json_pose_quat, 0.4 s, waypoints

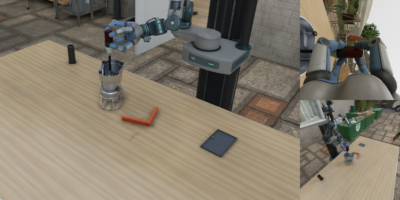R 606 -213 321, 93 -36 -2, -24 -65 72, 49, tips 0 -34 156, 33 0 156, 0 35 156, -33 0 156. Base. Camera 1612 740 888, -68 -49 -54, -60 80 3
{"arm": {"position": [0.606, -0.213, 0.321], "rotation": [0.388, 0.696, 0.155, 0.585], "gripper": 0.049, "thumb": [0.000, -0.034, 0.156], "index": [0.033, 0.000, 0.156], "middle": [0.000, 0.035, 0.156], "ring": [-0.033, 0.000, 0.156]}, "base": [0.000, 0.000, 0.000]}

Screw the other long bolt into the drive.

{"arm": {"position": [0.606, -0.213, 0.315], "rotation": [0.388, 0.696, 0.155, 0.583], "gripper": 0.034, "thumb": [0.000, -0.009, 0.145], "index": [-0.002, -0.011, 0.137], "middle": [-0.002, 0.004, 0.141], "ring": [0.006, -0.011, 0.132]}, "base": [-0.001, 0.000, 0.000]}
